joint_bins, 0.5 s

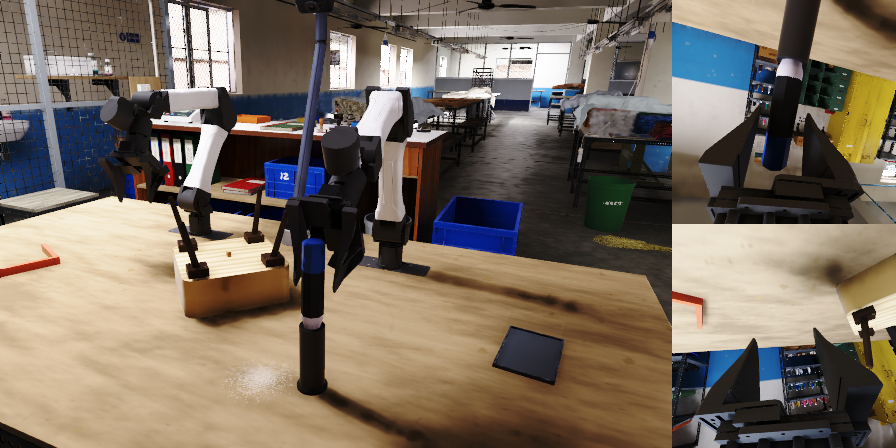R joints -6 -29 120 57 75 -22, 292 -299 922, 53 19 -82, -34 94 0, 73. L joints -4 9 104 3 90 0, 569 334 933, 89 6 -45, -7 100 0, 58. Camera 1135 604 1220, -88 -37 -30, -39 92 2

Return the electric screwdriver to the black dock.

128 128 128 128 128 128 247 128 92 155 135 128 128 196
